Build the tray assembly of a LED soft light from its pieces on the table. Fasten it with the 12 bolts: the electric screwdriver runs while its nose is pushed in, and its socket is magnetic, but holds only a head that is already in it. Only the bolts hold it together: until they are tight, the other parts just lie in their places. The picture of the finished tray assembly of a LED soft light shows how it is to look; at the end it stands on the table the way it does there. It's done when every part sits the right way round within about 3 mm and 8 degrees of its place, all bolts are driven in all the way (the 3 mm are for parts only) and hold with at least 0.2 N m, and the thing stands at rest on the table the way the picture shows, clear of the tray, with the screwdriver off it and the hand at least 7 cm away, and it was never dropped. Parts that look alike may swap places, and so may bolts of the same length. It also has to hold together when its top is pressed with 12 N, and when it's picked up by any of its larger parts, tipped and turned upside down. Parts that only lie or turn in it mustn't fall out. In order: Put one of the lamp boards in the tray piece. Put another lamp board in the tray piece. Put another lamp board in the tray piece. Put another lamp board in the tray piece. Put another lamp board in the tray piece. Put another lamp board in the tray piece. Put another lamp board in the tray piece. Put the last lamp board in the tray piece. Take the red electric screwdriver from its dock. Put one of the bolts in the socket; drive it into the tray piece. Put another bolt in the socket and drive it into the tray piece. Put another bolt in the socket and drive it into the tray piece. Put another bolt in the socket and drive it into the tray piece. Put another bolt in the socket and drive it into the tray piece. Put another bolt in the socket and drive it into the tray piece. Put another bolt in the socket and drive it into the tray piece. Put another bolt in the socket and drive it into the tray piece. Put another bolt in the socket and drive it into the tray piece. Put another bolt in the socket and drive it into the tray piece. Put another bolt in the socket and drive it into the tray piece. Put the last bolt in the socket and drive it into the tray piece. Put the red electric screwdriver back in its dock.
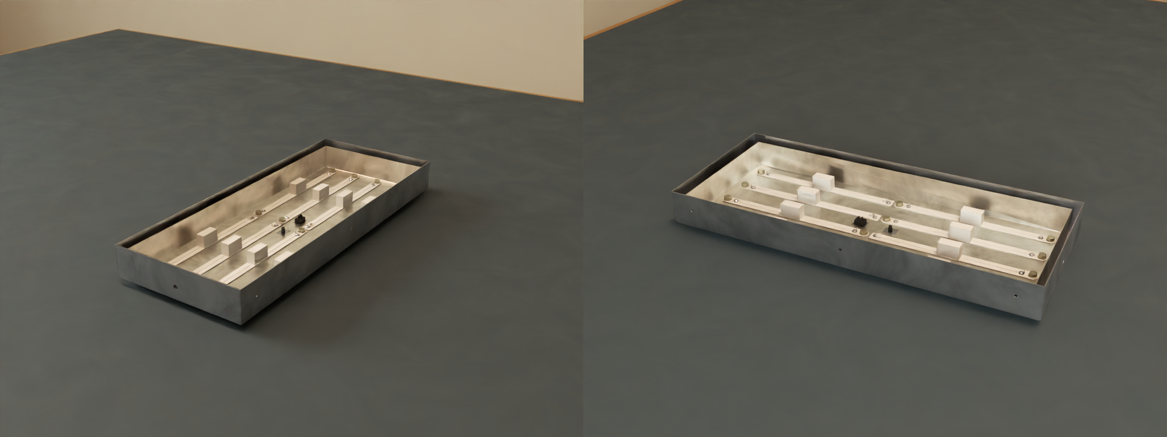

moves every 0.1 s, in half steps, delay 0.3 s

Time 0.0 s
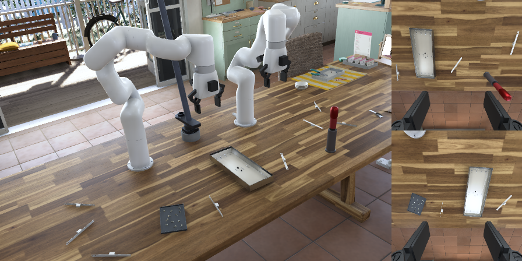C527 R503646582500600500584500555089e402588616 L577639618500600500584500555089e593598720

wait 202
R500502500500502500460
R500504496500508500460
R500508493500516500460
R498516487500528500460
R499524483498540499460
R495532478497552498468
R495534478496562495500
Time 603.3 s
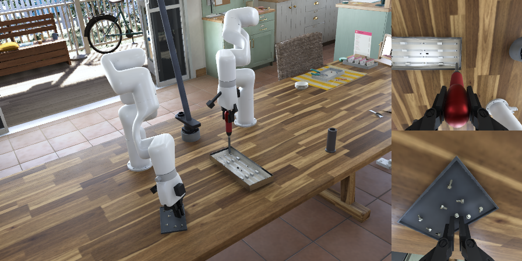C527 R467723519517598488560500580008e430593593 L526678624498600501450499587035e550588724

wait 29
L502502501
L503500502
L504500500498500499500
L504502498
L500500500
L500502504
L498502508
L496502507
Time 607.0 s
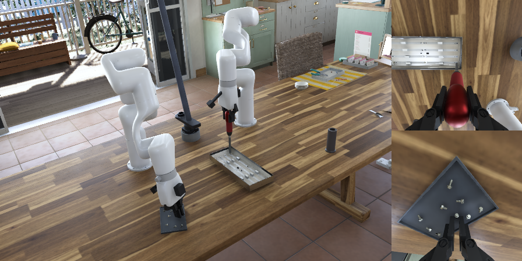C527 R467723519517598488560500580008e430593593 L526677624499600500450499587034e550588724

hold
L497502498
L497502493
L498502492
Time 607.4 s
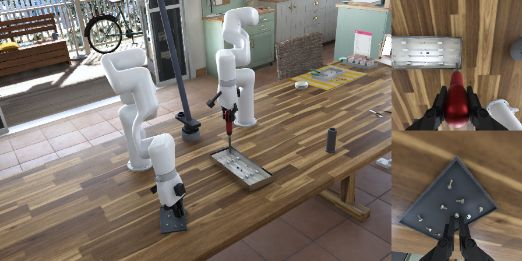C527 R467723519517598488560500580008e430593593 L526677625499600499450500587035e550589726

L502502497
L504500500
L505496503
L505496503
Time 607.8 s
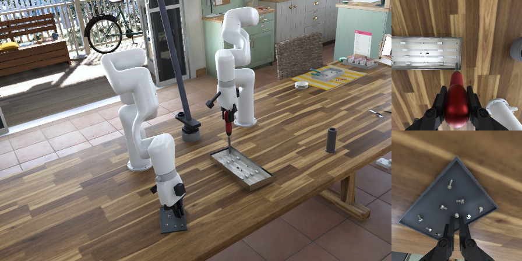C527 R467723519517598488560500580008e430593593 L525678624499600501450499587034e550588724

L502500504
L497502501
L493504500
L491504499
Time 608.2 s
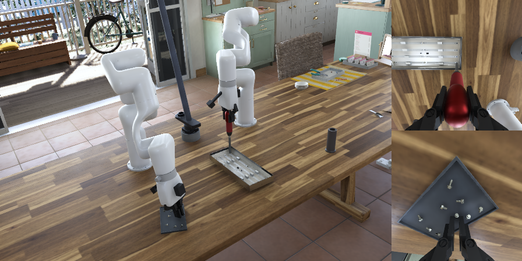C527 R467723519517598488560500580008e430593593 L527678625498600499450500587034e550589726

L497504498
L504504498
L507504497
L507502497
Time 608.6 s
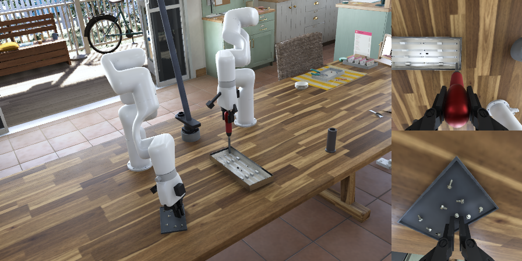C527 R467723519517598488560500580008e430593593 L525678624500600500450500587034e550588725

hold
hold
L501500503
L498502503
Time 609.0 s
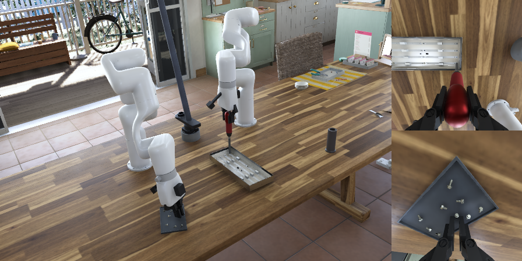C527 R467723519517598488560500580008e430593593 L526679624498600500450499587034e550588724

hold
hold
hold
hold
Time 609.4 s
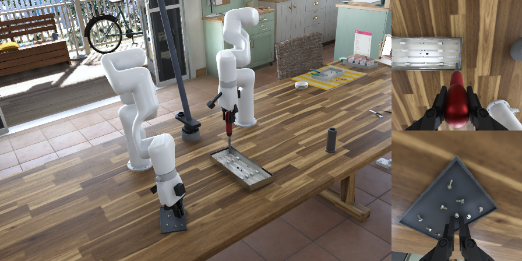C527 R467723519517598488560500580008e430593593 L526679624499600500450500587034e550588725

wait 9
R500502500
R497502501500500500492
hold
hold
hold
R500496500
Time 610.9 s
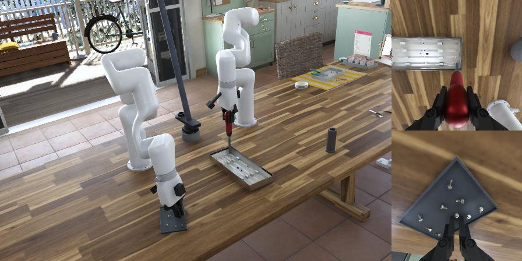C527 R467723519517598488560500580005e430593593 L526679624499600500450500587034e550588725

hold
R501502498
R500502500
R502492501
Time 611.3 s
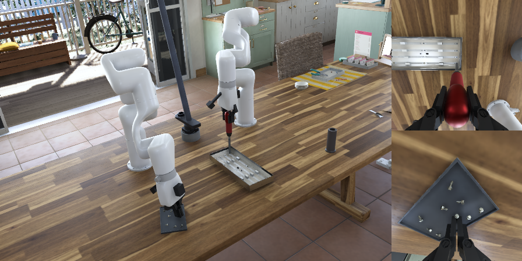C527 R467723520517598488560500580002e430593593 L526679624499600500450500587034e550588725

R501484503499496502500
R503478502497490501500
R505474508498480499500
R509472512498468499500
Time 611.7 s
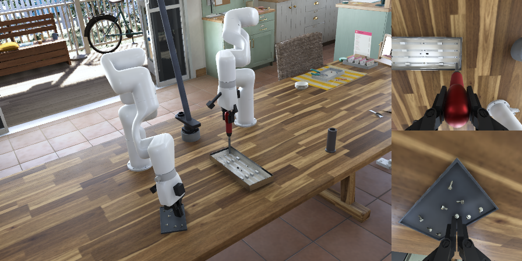C527 R467723520517598488560500580001e430592594 L526679624499600500450500587034e550588725

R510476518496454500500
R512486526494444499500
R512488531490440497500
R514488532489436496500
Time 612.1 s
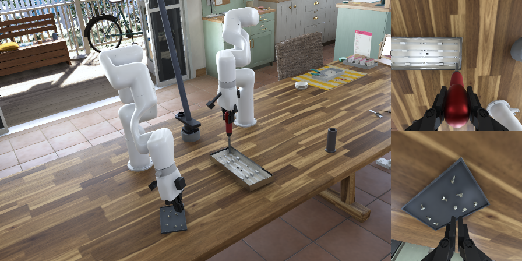C527 R469717522519598489543502590004e427590599 L526679624499600500450500587034e550588725

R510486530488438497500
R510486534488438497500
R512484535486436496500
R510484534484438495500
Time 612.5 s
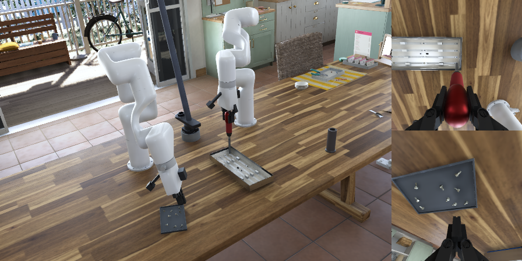C527 R471714528525596492499508600000e425589605 L526679624499600500450500587034e550588725

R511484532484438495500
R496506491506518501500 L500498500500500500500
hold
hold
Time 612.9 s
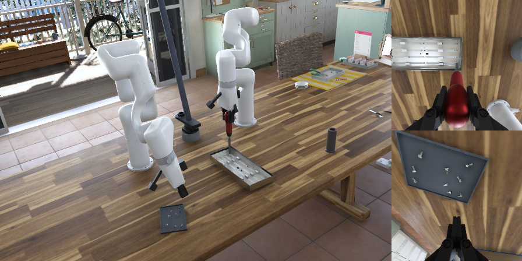C527 R473711534531595494460518590000e423587610 L526679624499600500450500587034e550588725

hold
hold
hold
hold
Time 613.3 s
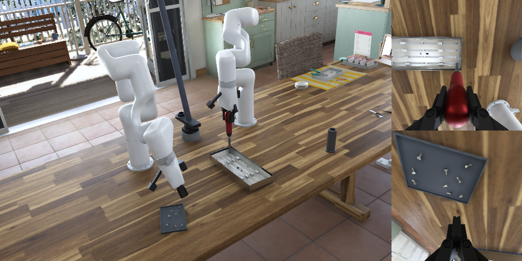C527 R473712533530595494467516593000e423588609 L526679624499600500450500587034e550588725

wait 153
R500500500499498502514
R498500499498494503511 L497498501
R496500495495484504500 L497496501
R493498491494472506500 L496496500
R488498488490460508500
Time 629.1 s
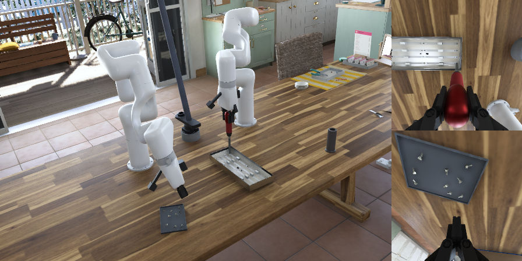C527 R472712533529596494465516592006e423588609 L526679624499600500450500587034e550588725

R484496484488446509500 L501498498
R481496484488436509500 L504498498
R480492486486432508500 L505498496
R480492486486432508500 L504498498
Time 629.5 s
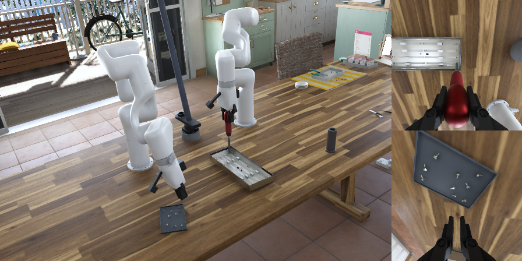C527 R470711531525597495439519577011e423588607 L525678624499600500450500587034e550588725

R480490483486432508500 L502500501
R481492484488432509500 L501500505
R480494483489432510500 L500498507
R481496481493434512500 L498498503
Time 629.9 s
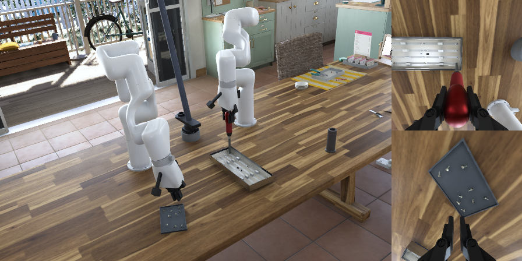C527 R466710528521598497408521534011e423588607 L526678624498600500450499587034e550588724

R483498478495436513500 L497498498
R487500478495438516500 L496500495
R486502477499440518500 L497500493
R489502475502442520500
